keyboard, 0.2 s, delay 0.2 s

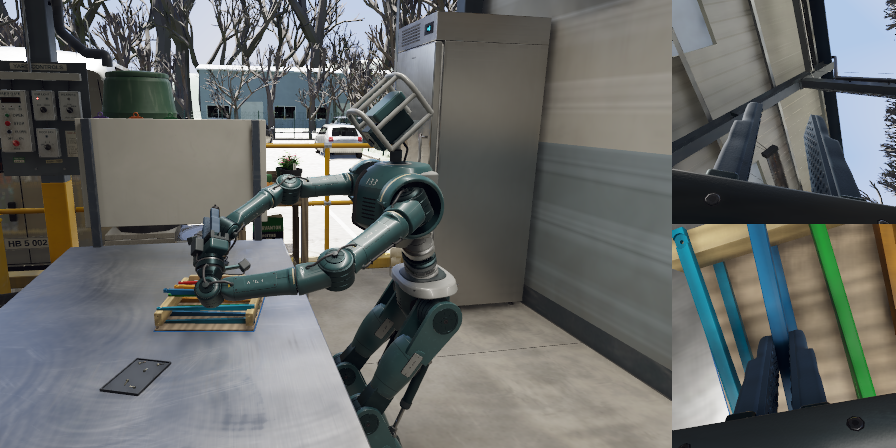R -400 535 1402, -37 93 1, 2 0 100, 10. L -317 269 1224, -13 -70 70, -56 63 53, 34. Base. Camera 1387, 0 22 97, 100 -1 0

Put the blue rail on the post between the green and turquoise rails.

R> f2 x10
